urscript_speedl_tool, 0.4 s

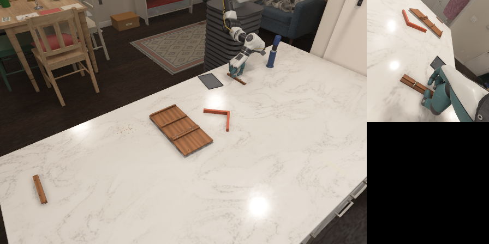R 304 816 1302, -3 100 -2, -82 -4 -56, 5, tips 17 33 105, 18 61 106, 6 44 68, -10 41 60, -21 40 54. Base. Camera 832, -1 67 74, 100 1 0

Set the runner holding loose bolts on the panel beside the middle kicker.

speedl(in_tool([0.007, 0.001, 0.021, -0.01, 0.00, 0.00]), a=5)
rq_move(237)
set_thumb([0.000, -0.004, 0.003])
set_index([-0.002, 0.003, 0.003])
set_middle([0.000, 0.001, 0.015])
set_ring([0.000, -0.003, 0.014])
set_little([-0.001, -0.002, 0.010])
set_base([0.000, 0.000, 0.000])
